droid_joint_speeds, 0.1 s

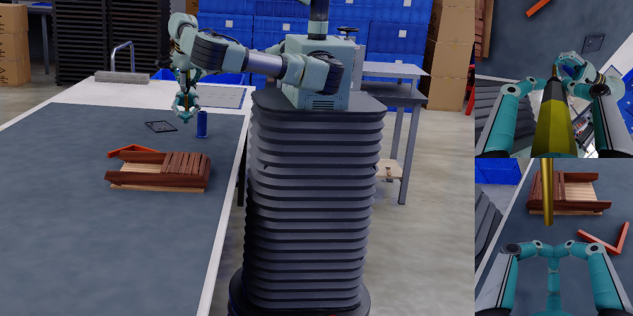R joints 62 63 -74 109 -74 56 -135, 451 -163 116, 8 82 -57, 84 -36 -41, 0, tips 0 -7 131, 6 3 131, -6 3 131. L joints 101 18 -85 98 -94 81 17, 452 -81 266, -6 -48 -87, 77 -58 27, 27, tips 0 22 146, 19 -10 145, -18 -10 146. Torso joints 300. Base. Camera 476 1782 652, -11 -94 -33, -99 10 5

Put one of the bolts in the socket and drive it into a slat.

[0.29, 0.09, -0.03, -0.06, -0.09, 0.40, 0.20, 1.00, 0.000, 0.000, 0.000, 0.019, 0.008, 0.014, -0.018, 0.006, 0.014, 0.18, 0.15, 0.08, -0.06, 0.17, 0.23, -0.23, 0.91, 0.000, 0.000, 0.000, 0.000, 0.000, 0.000, 0.000, 0.000, 0.000, 0.000, 0.000, 0.000, 0.00]
